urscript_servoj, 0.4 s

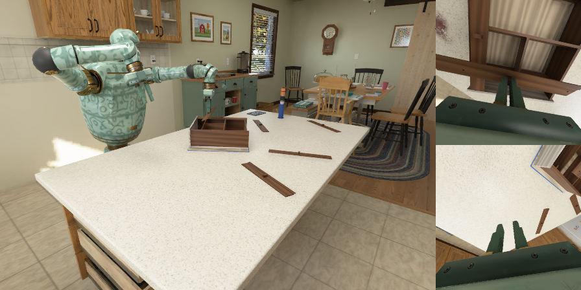R joints 141 58 -108 117 -115 99 -123, 514 -267 1057, 38 0 -93, 46 87 19, 20. L joints 109 23 -92 71 134 -112 103, 605 134 940, -3 -2 -100, 30 -95 2, 7. Torso joints 227. Base. Camera 1214 -1100 1240, -38 86 -35, 91 41 0
servoj([2.4621, 1.0099, -1.8793, 2.0388, -2.0065, 1.7307, -2.1472]) # right
rq_move(208) # right
servoj([1.9036, 0.3974, -1.6046, 1.2454, 2.3405, -1.9631, 1.8011]) # left
rq_move(240) # left
set_torso([0.227])
set_base([0.000, 0.000, 0.0000])

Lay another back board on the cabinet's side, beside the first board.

servoj([1.9262, 0.4572, -1.6821, 1.0999, 2.4961, -1.8858, 2.2057]) # left
rq_move(255) # left
